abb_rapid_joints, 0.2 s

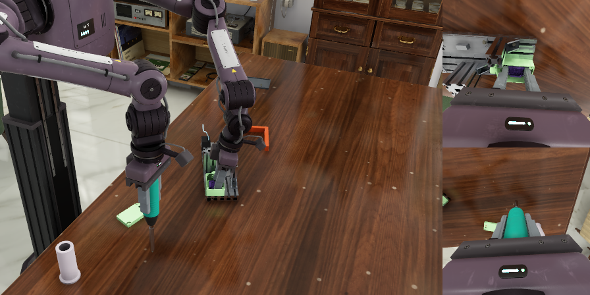R joints 109 57 -123 106 -71 5 -43, 456 -301 211, 0 -1 -100, -1 -100 1, 36. L joints 78 5 -115 57 -64 15 -11, 492 27 54, -20 -9 -98, 41 -91 0, 33. Torso joints 802. Base. Camera 859 -998 873, -28 79 -54, 93 36 4
T_ROB_R: MoveAbsJ [108.8,57.4,-123.2,106.0,-70.9,4.5,-42.9], vmax, fine, tool0;
T_ROB_R: g_MoveTo 36.0;
T_ROB_L: MoveAbsJ [77.6,5.1,-114.9,56.9,-63.8,15.3,-10.7], vmax, fine, tool0;
T_ROB_L: g_MoveTo 33.2;
Set_torso [801.9];
Set_base [0.0,0.0,0.0];

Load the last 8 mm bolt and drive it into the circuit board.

T_ROB_R: MoveAbsJ [108.9,57.4,-123.2,106.0,-71.0,4.6,-42.9], vmax, fine, tool0;
T_ROB_R: g_MoveTo 26.2;
T_ROB_L: MoveAbsJ [77.7,5.6,-115.0,59.4,-62.9,11.6,-8.8], vmax, fine, tool0;
T_ROB_L: g_MoveTo 0.1;
Set_base [0.0,0.1,0.0];
